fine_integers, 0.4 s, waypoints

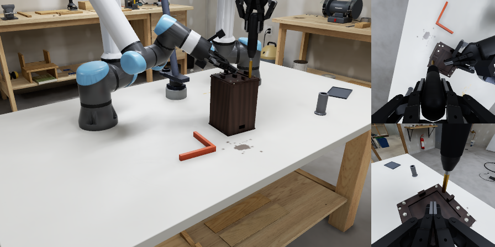R 390 -40 229, 57 63 -52, 74 -67 0, 0. L 454 -9 383, 0 0 -100, -94 -34 0, 33. Camera 1212 -871 544, -72 55 -42, 61 79 0
39010,-3984,22921,-22298,-9964,-12463,0,45352,-873,38291,25725,-18016,38,3273

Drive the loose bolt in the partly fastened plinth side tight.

39036,-3990,22650,-22371,-9993,-12363,0,45346,-887,37982,25690,-18014,22,2295
